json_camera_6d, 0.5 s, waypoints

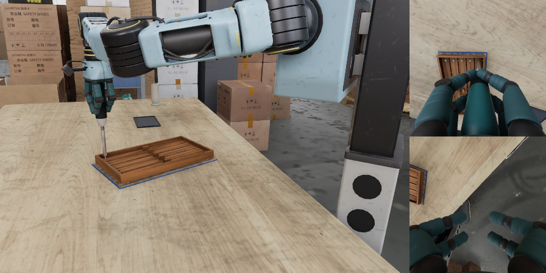R 141 -289 1269, -1 95 32, 50 -27 82, 30, tips 19 -23 109, 19 23 109, -19 23 109, -19 -23 109. L -289 -78 946, 0 95 32, -63 -25 74, 0, tips 21 5 129, 19 -9 130, -19 -3 129, -19 8 131. Base. Camera 411, 2 -95 -32
{"right": {"position": [0.141, -0.289, 1.269], "rotation": [-0.867, -0.173, 0.467, 0.498, -0.274, 0.823], "gripper": 0.030, "thumb": [0.019, -0.023, 0.109], "index": [0.019, 0.023, 0.109], "middle": [-0.019, 0.023, 0.109], "ring": [-0.019, -0.023, 0.109]}, "left": {"position": [-0.289, -0.078, 0.946], "rotation": [-0.780, 0.199, -0.593, -0.625, -0.252, 0.738], "gripper": 0.000, "thumb": [0.021, 0.005, 0.129], "index": [0.019, -0.009, 0.130], "middle": [-0.019, -0.003, 0.129], "ring": [-0.019, 0.008, 0.131]}, "base": [0.000, 0.000, 0.000]}

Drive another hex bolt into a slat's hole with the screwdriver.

{"right": {"position": [0.141, -0.289, 1.269], "rotation": [-0.869, -0.171, 0.465, 0.495, -0.271, 0.825], "gripper": 0.030, "thumb": [0.019, -0.023, 0.109], "index": [0.019, 0.023, 0.109], "middle": [-0.019, 0.023, 0.109], "ring": [-0.019, -0.023, 0.109]}, "left": {"position": [-0.289, -0.073, 0.947], "rotation": [-0.786, 0.194, -0.587, -0.618, -0.254, 0.744], "gripper": 0.000, "thumb": [0.018, -0.001, 0.126], "index": [0.019, 0.008, 0.122], "middle": [-0.019, 0.007, 0.123], "ring": [-0.019, -0.008, 0.122]}, "base": [0.000, 0.000, 0.000]}
